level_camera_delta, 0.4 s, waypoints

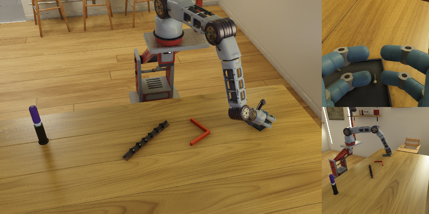R 557 1092 1207, 75 52 41, 52 -9 -85, 12, tips 18 -14 131, 18 14 130, -18 14 130, -18 -14 130. Base. Camera 1125, 0 64 76, 100 -1 0

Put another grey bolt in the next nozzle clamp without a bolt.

R498507499499501500499t500500500i500500500m500500500r500501500 B500500500
